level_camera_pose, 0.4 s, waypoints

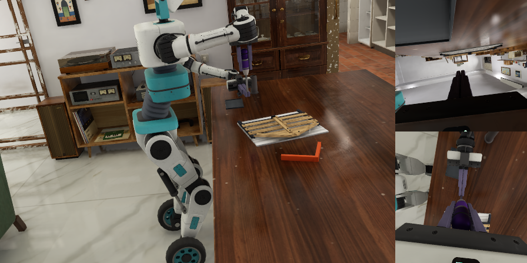R 180 435 1839, 1 100 0, 99 -1 10, 35. L 179 572 1853, 17 12 -98, 99 0 17, 2. Base. Camera 663, -5 37 93, 99 13 0
R545609710501600500599499510035 L545643713517512402599500517002 B500500500

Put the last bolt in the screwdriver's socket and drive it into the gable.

R545608710501600500599499510000 L545643713517513402599500517012
